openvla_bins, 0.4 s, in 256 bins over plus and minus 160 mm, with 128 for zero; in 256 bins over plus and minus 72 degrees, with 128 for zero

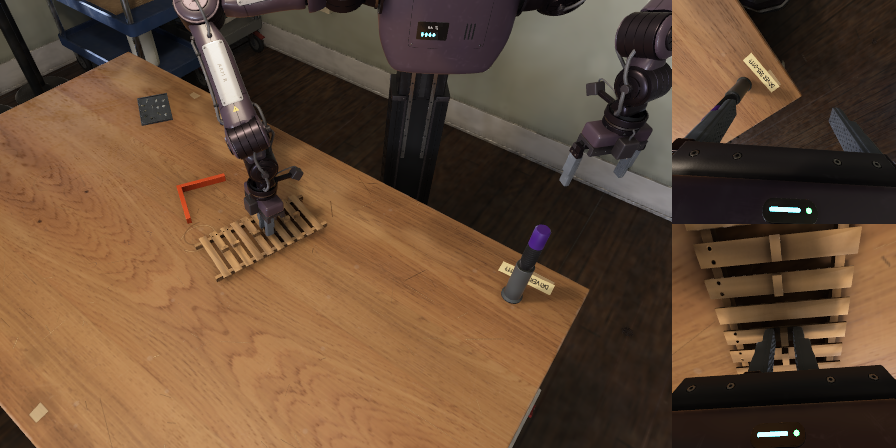R -173 7 1243, -4 68 74, 57 62 -54, 21. L 511 -98 991, -1 66 75, 98 -15 15, 110. Base. Camera 964, 1 -66 -75

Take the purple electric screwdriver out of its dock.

128 125 125 128 128 128 48 128 128 128 128 128 128 255 128 128 128
